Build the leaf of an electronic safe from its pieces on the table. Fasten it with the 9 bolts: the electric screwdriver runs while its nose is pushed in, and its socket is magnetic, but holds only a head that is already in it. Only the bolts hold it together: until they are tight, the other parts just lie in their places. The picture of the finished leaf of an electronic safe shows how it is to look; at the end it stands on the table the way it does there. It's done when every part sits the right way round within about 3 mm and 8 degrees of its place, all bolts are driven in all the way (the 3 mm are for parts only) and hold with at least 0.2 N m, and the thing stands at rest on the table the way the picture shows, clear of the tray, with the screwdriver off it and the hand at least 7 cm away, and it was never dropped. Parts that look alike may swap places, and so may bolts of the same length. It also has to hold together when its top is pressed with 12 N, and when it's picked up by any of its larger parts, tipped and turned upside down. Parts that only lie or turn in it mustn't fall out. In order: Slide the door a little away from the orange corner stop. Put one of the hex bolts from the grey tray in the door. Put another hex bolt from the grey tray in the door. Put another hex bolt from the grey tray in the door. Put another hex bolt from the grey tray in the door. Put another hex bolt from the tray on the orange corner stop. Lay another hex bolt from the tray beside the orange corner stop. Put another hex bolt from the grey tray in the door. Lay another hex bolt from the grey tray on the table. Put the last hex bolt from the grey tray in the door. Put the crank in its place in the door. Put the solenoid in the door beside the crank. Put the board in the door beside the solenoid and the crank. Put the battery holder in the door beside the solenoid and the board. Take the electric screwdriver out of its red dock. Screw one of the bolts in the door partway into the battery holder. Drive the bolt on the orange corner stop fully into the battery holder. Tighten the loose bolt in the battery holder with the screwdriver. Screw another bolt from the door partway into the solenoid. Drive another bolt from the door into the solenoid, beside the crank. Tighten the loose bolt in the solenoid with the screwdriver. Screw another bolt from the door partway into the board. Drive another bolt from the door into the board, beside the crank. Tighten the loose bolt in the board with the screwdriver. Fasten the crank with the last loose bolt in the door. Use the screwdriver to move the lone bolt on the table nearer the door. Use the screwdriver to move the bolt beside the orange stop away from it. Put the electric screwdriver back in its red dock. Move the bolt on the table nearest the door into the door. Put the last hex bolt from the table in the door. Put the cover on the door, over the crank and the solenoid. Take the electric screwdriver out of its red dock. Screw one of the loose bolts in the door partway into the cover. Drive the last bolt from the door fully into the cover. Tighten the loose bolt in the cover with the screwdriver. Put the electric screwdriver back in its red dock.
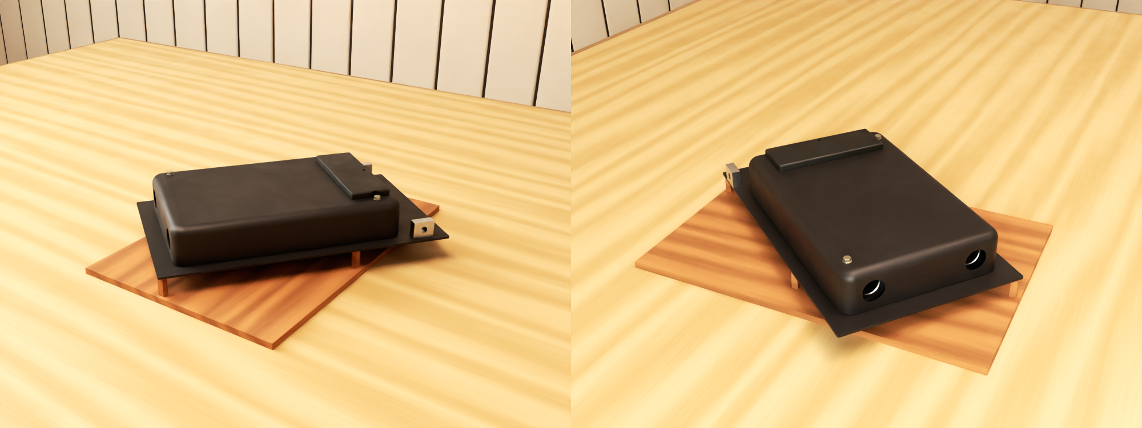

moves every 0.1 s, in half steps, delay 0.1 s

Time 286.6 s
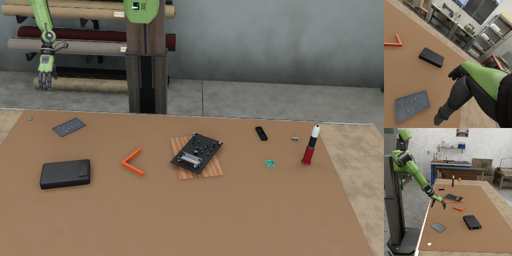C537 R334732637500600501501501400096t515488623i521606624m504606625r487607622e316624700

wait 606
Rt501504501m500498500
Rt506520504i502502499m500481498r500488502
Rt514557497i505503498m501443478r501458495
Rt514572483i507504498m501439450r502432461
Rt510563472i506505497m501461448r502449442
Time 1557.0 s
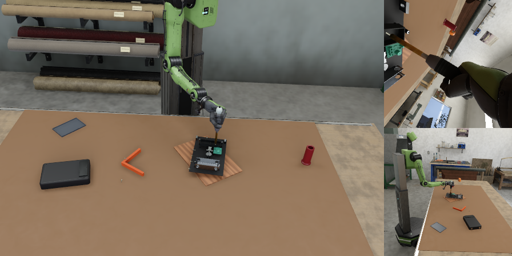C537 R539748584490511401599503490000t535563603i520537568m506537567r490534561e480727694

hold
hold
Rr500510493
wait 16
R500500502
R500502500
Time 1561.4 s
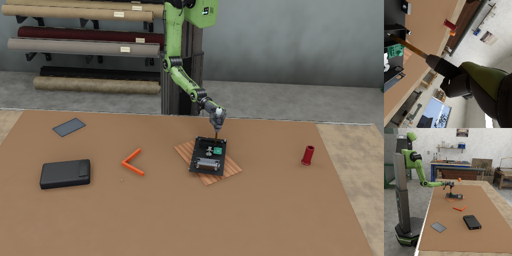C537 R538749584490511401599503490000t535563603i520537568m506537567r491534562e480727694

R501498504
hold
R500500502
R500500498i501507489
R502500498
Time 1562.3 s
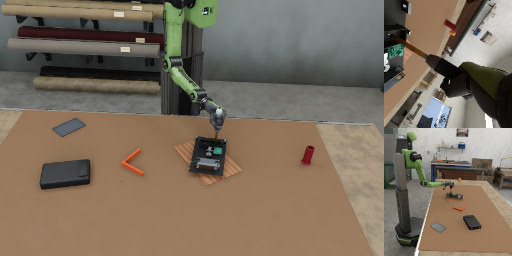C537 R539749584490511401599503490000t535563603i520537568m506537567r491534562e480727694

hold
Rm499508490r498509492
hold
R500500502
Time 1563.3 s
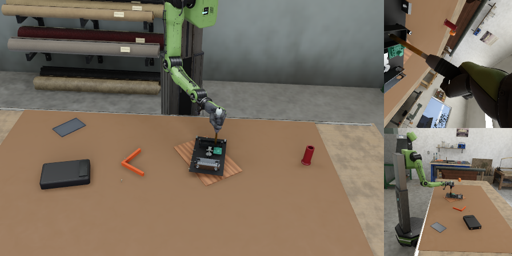C537 R538749584490511401599502490000t535563603i520537569m505537567r491534562e480727694

hold
R498508498
Ri501507489
R498506500
hold
R498508500
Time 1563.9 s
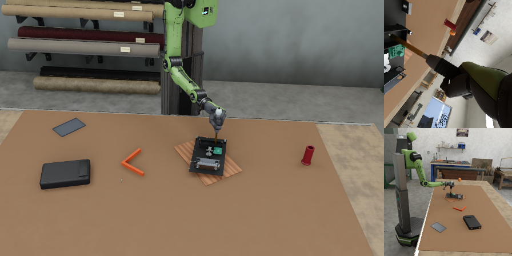C537 R538749584490511401599502490000t535563603i520537568m505537567r491534562e480727694

R498508500
hold
R498508502
hold
R500508500
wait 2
R498508500
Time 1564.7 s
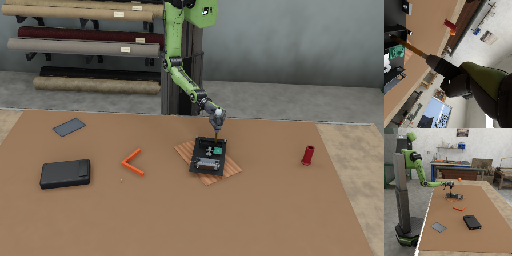C537 R538750584490511401599502490000t535563603i520537568m505537567r491534562e480727694

hold
R496510499
hold
hold
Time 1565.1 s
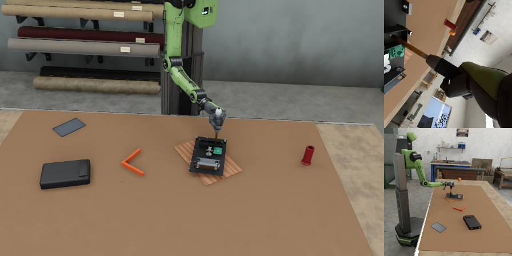C537 R538750584490511401599502490000t535563603i520537568m505537567r491534562e480727694

hold
hold
hold
hold
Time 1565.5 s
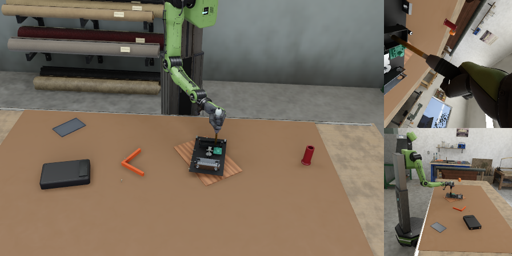C537 R538750584490511401599502490000t535563603i520537568m505537567r491534562e480727694

hold
hold
hold
hold
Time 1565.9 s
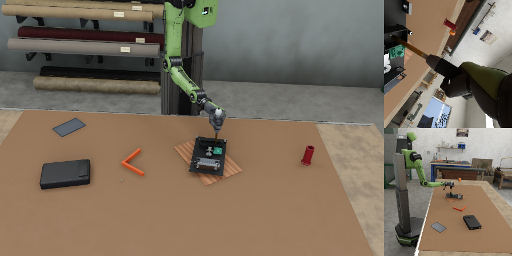C537 R538750584490511401599502490000t535563603i520537568m505537567r491534562e480727694

hold
hold
hold
hold
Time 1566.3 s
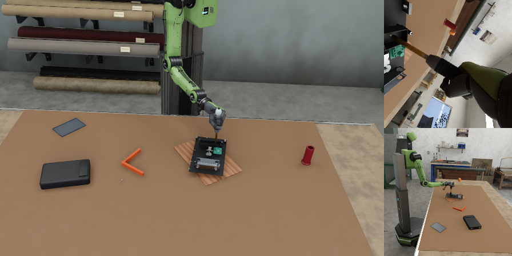C537 R538750584490511401599502490000t535563603i520537568m505537567r491534562e480727694

hold
hold
hold
hold
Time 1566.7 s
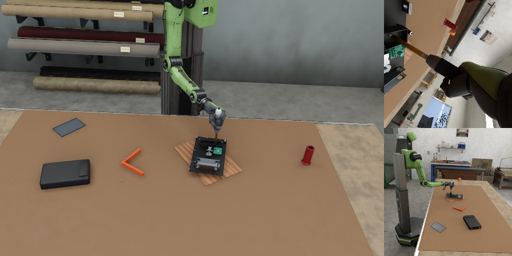C537 R538750584490511401599502490000t535563603i520537568m505537567r491534562e480727694

hold
hold
hold
R498508500r499509492
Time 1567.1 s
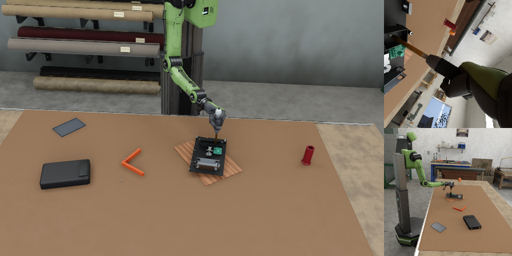C537 R538750584490511401599502490000t535563603i520537568m505537567r491534562e480727694

R500504500m500508490
R500502500i502507489
R500500502
R500500502
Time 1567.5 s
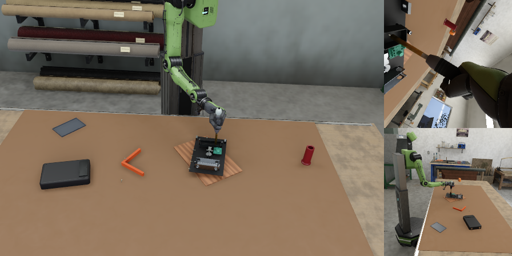C537 R538749584490512401599502490000t535563603i520537568m505537567r490534561e480727694

R501498504
R501496504r500510493
R501494504
Ri501507489
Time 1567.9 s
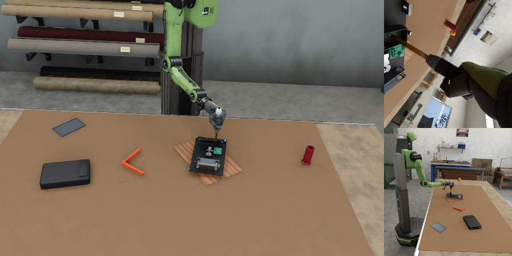C537 R538749584490511401599503490000t535563603i520537568m505537567r491534561e480727694

hold
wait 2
R502498502502500500500
Rr499510493
hold
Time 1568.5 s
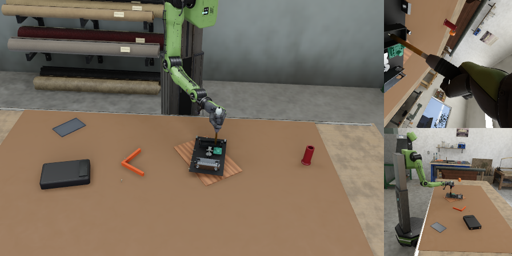C537 R538749584490511401599503490000t535563603i520537568m505537567r491534561e480727694

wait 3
R500498502
hold
hold
Ri500507489
Rr498509492
hold
hold
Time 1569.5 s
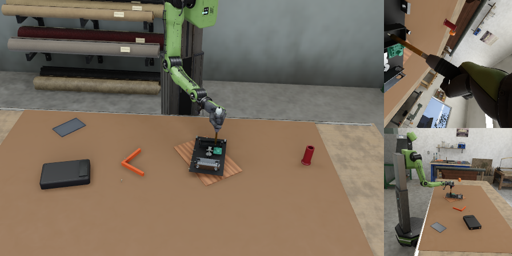C537 R538748584490511401599502490000t535563603i519537568m505537567r490534561e480727694

hold
Ri501507489
Rr500510493
hold
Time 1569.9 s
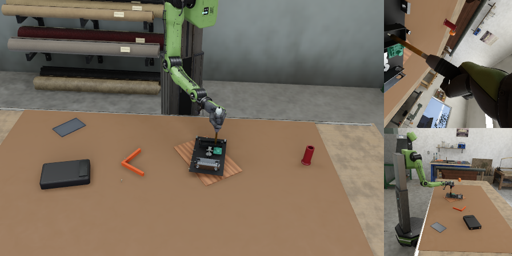C537 R538748584490511401599502490000t535563603i520537568m505537567r490534561e480727694

hold
hold
Ri502507489
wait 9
Ri501507490
hold
hold
hold
hold
hold
R502500502
R504500503
R503500505r499510493
R501498506m500508489
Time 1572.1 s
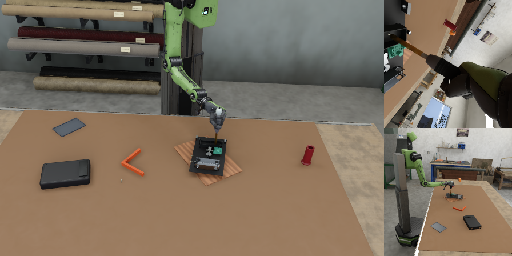C537 R539749584490511401599503490000t535563603i520537568m505537567r491534561e480727694

R497498504i500507489
hold
R500500500
R502500502
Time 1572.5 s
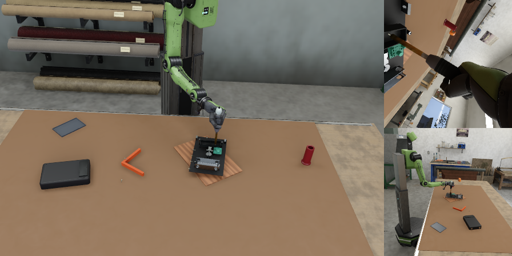C537 R538749584490511401599502490000t535563603i519537568m505537567r491534562e480727694

Ri501507489
R499500504
hold
R500500500
R502498500
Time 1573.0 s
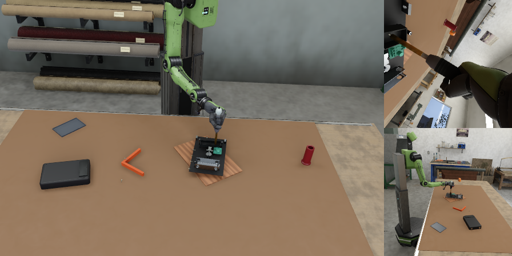C537 R538749584490511401599502490000t535563603i520537568m505537567r491534562e480727694

R503498505
hold
R501500504i502507489
R500500502
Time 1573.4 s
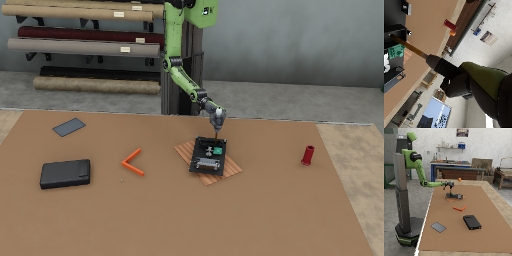C537 R539749584490511401599503490000t535563603i520537568m505537567r491534562e480727694

hold
R500502500
hold
R500504500
hold
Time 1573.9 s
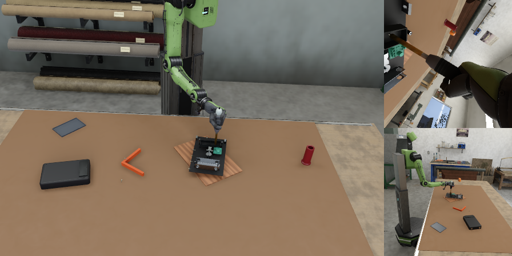C537 R539749584490511401599502490000t535563603i520537568m505537567r491534562e480727694

R498506500
Rr499509492
R498506500
R498506500i501507489m501508490
R498508500
hold
Rr499510493
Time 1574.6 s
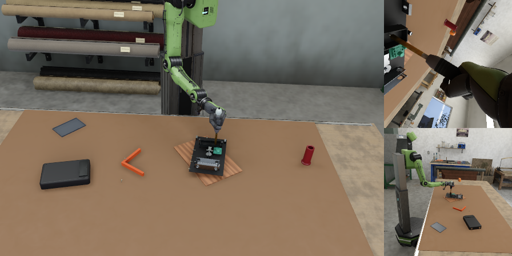C537 R538750584490512401599502490000t535563603i520537568m506537567r490534561e480727694

hold
R498508500
hold
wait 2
Rm500508490
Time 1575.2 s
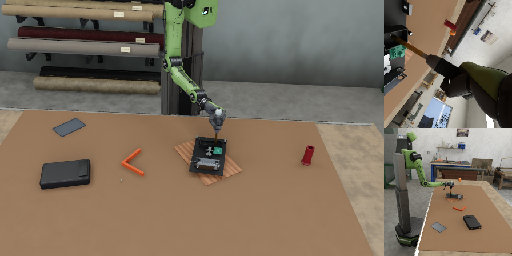C537 R538750584490512401599502490000t535563603i520537568m506537567r490534561e480727694

R498508500
hold
R500510502
hold
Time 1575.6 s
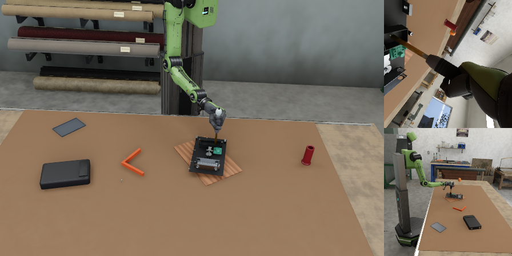C537 R538750584490512401599502490000t535563603i520537568m506537567r490534561e480727694

hold
R498508500r500510493
hold
Ri501508490
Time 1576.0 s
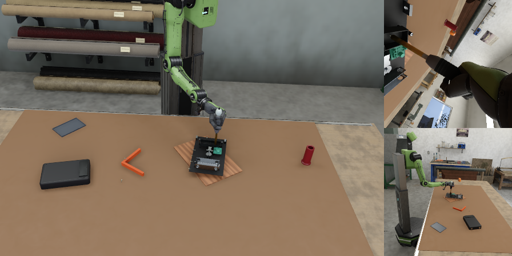C537 R538750584490512401599502490000t535563603i520537568m505537567r491534561e480727694

hold
hold
hold
hold
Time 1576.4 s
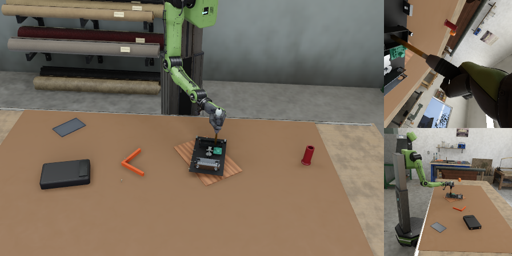C537 R538750584490512401599502490000t535563603i520537569m505537568r491534562e480727694

hold
hold
Ri501507489
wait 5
Rr499510492
hold
hold
hold
R500506500
R502502502r499510493
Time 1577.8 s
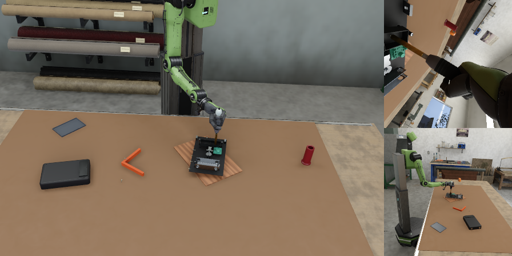C537 R538750584490512401599502490000t535563603i520537568m505537567r491534561e480727694

R502500502
R501498504
R501496504
R502494502
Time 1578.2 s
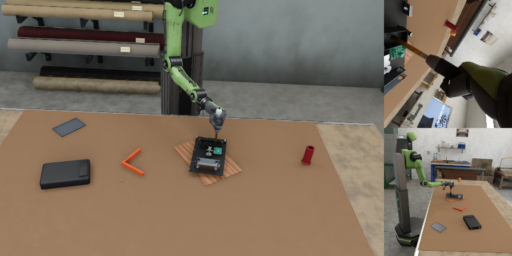C537 R539750585490511401599503490000t535563603i520537569m505537567r490534561e480727695

R500492502
R500490502
hold
hold
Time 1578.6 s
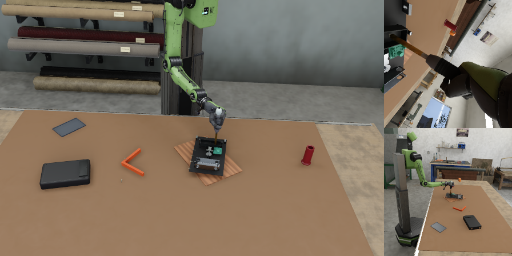C537 R538749584490511401599503490000t535563603i520537568m506537567r490534562e480727695

R502498502i502507489
hold
hold
hold
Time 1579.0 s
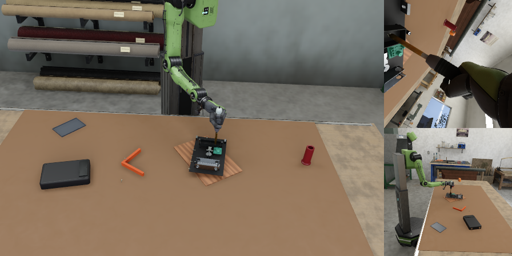C537 R539748585490511401599503490000t535563603i520537568m506537567r490534562e480727695

Ri501507489m500508490
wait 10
R500496502
R500490502
R500486500i501507489
R500484498
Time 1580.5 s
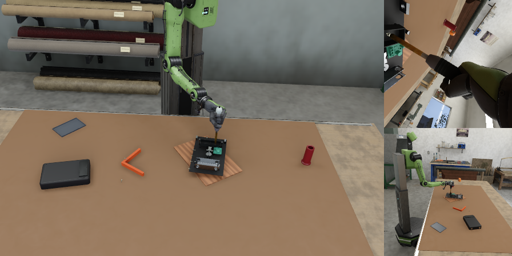C537 R538747585490511401599503490000t535563603i520537568m505537567r490534562e480727695

R500484498
hold
hold
hold
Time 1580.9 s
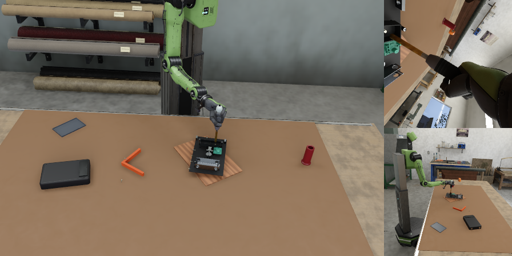C537 R538745584490511401599503490000t535563603i520537568m505537567r490534562e479727694

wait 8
Rm499508489r499509492
hold
hold
hold
Rm500508490
hold
Rm501508490r500510493
hold
hold
hold
Ri500508490
hold
hold
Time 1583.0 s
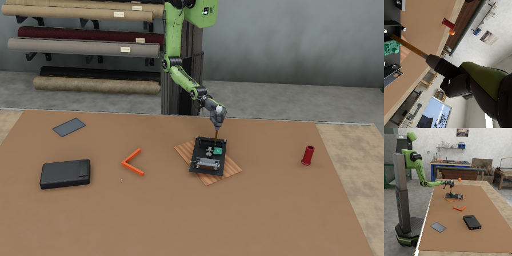C537 R538745584490511401599503490000t535563603i520537568m506537567r491534561e479727694

hold
Ri501507489
hold
hold
hold
Rr499510493
Ri502507489
hold
hold
hold
hold
hold
hold
Rm500508490
Rr498509492
Ri501507489
hold
hold
hold
Rr500510493
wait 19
Ri500508490
hold
hold
hold
hold
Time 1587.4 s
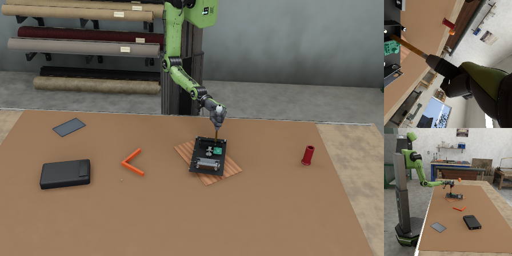C537 R538745584490511401599503490000t535563603i520537568m505537568r491534562e479727694

Ri501507489
hold
Ri502507489
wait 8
Rm500508489
E495499
E476495
E444489
E411484
E389480
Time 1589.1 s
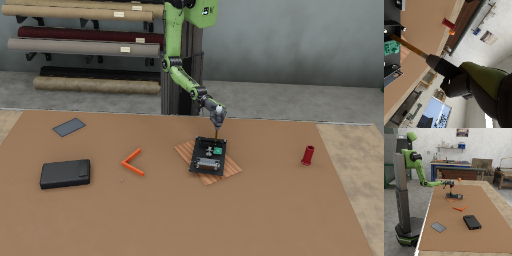C537 R538745584490511401599503490000t535563603i520537568m505537567r491534562e479727694

E385479
E401482
Rr499509492 E435488
hold
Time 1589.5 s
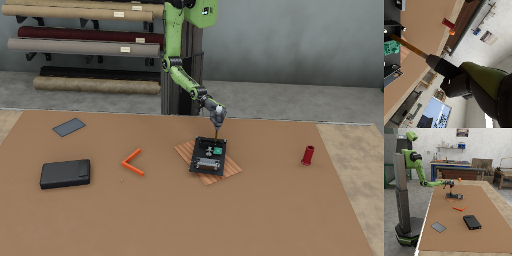C537 R538745584490511401599503490000t535563603i520537568m505537567r491534562e479727694

hold
hold
hold
R501498502
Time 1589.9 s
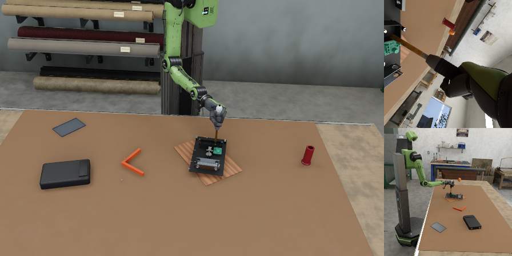C537 R538745584490511401599503490000t535563603i520537568m505537567r490534561e479727694

hold
Rr499510493
Ri501507489
hold
hold
hold
Rm500508490
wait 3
R502482499
R504458494500500500500
R508428489
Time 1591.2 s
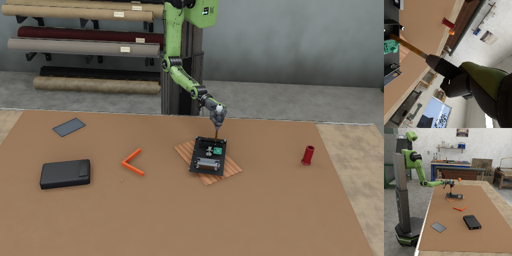C537 R539743584490511401599503490000t535563603i520537568m505537567r490534561e479727694

R510406488500502500500
R505392493502502499500
R494390501504504498500i501508490
R472422507513506494500
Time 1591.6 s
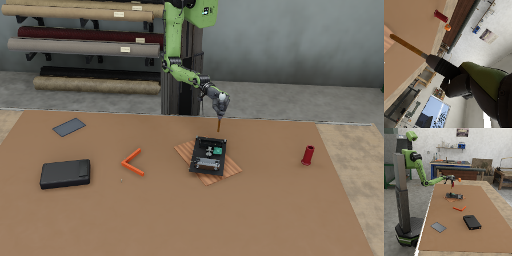C537 R540724582488511401599503488000t535563603i520537568m505537567r490534561e479726691

R450468512524510490500
R436520514533514486500
R429552515534514483500
R426570513532516484500
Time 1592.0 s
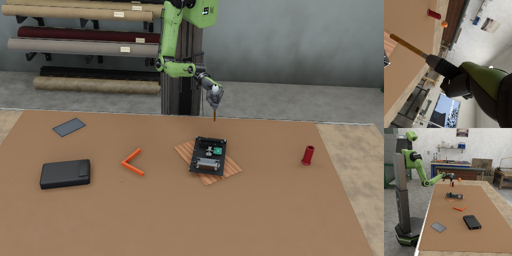C537 R529721584482529406598497481000t535564603i520537569m505537567r490534561e471725688

R426574508530516485500
R427574510529518486500
R428574514529518486500
R428572516527520487500i501507489
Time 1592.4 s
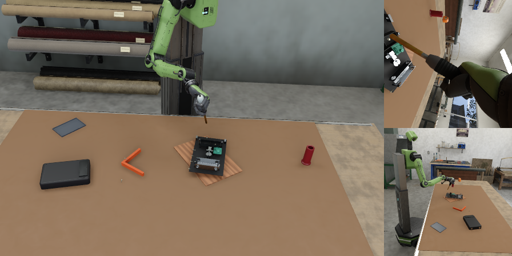C537 R513737587476549416594492468000t535564603i520537569m505537567r490534561e457722689

R425570515527522487500r500510493
R421568517527524487500
R422566519524524486500
R420562523524524486500
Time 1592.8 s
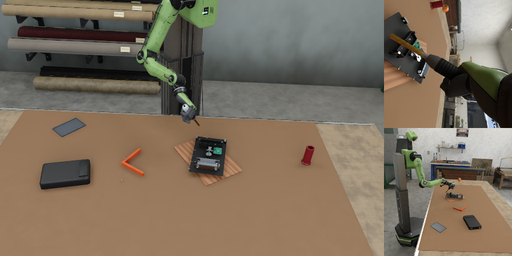C537 R495754591469568433586490450000t535563603i520537568m505537567r491534562e443717691

R418556523522526487500
R413550523522528487500
R409546524521530485500m501508490
R404542524520532486500
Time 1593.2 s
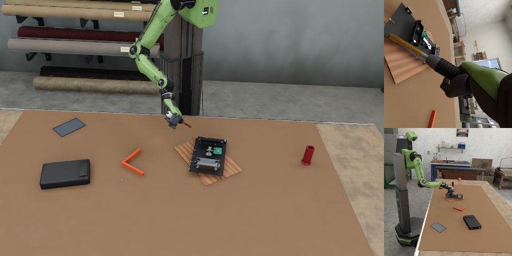C537 R479764595465578448575491435000t535563603i520537568m505537567r491534562e436712692

R403538522518534487500
R402532523516534487500
R401522525513534487500r499509492
R398514524512536487500
